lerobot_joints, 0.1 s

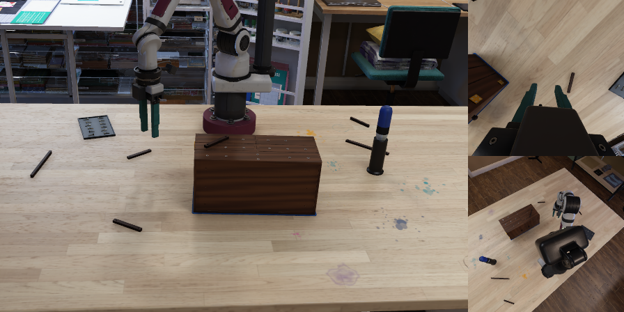R joints 42 24 113 -12 50 -4, 271 -239 125, 0 0 -100, -78 -63 -1, 37. Camera 1669 -161 808, -87 9 -48, 8 100 4
{"j1.pos": 41.7, "j2.pos": 23.9, "j3.pos": 113.1, "j4.pos": -12.3, "j5.pos": 50.0, "j6.pos": -3.7, "grip.pos": 46}

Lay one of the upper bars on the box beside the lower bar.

{"j1.pos": 47.8, "j2.pos": 26.3, "j3.pos": 118.0, "j4.pos": -10.7, "j5.pos": 41.4, "j6.pos": -5.9, "grip.pos": 48}
